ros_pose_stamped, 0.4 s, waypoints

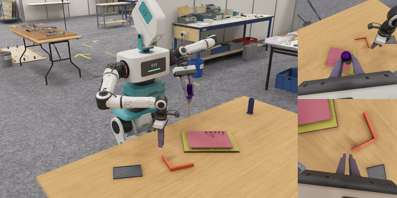R 483 -236 78, -6 4 -100, 54 -84 -6, 13. L 453 10 299, 52 -20 -83, -36 -93 -1, 32. Base. Camera 1537 -1153 925, -72 58 -38, 63 78 -2
right_pose: {position: {x: 0.4832, y: -0.2359, z: 0.0781}, orientation: {x: -0.958, y: -0.284, z: 0.022, w: 0.026}}
right_gripper: {position: 0.0125}
left_pose: {position: {x: 0.4531, y: 0.0103, z: 0.2990}, orientation: {x: 0.940, y: -0.178, z: 0.288, w: 0.051}}
left_gripper: {position: 0.0318}
base: {forward: 0.0000, left: 0.0000, turn_left: 0.000}

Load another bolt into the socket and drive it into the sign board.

right_pose: {position: {x: 0.4614, y: -0.3298, z: 0.0719}, orientation: {x: -0.996, y: -0.071, z: 0.038, w: 0.028}}
left_pose: {position: {x: 0.4357, y: -0.0186, z: 0.3033}, orientation: {x: 0.932, y: -0.205, z: 0.291, w: 0.063}}
left_gripper: {position: 0.0003}
base: {forward: -0.0003, left: -0.0001, turn_left: 0.000}
